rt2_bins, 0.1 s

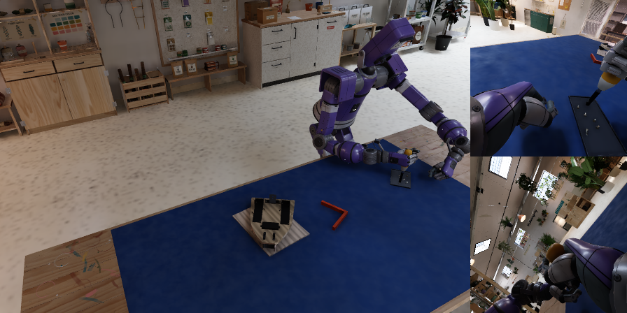R 508 -15 175, 21 97 12, 97 -22 8, 0, tips 36 63 103, 20 35 71, 5 34 70, -9 31 66. L 557 53 35, -52 -41 -75, -76 61 20, 0, tips 35 -65 102, 21 -42 64, 5 -40 64, -10 -38 58. Base. Camera 1392 -1398 1104, -77 34 -54, 44 90 -5

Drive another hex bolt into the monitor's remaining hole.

0 126 129 128 128 128 142 255 128 128 128 128 128 128 128 129 128 128 128 128 128 128 128 128 128 128 255 128 128 128 128 128 128 128 128 128 128 128 128 128 128 128
